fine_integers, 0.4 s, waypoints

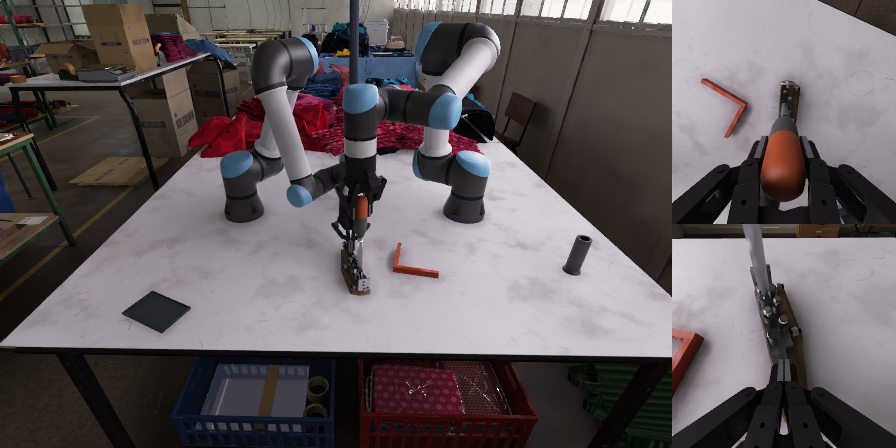R 348 -10 51, 69 0 -73, -1 -100 0, 0. L 459 13 241, 1 2 -100, 34 -94 -2, 35. Camera 1267 -17 686, -85 -3 -52, -3 100 -1
34770,-983,5137,29162,-129,11637,0,45875,1334,24075,-30744,-5420,-180,3507

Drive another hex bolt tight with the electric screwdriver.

34780,-984,4546,29208,-80,11490,0,45819,1365,23801,-30557,-6382,-172,2591
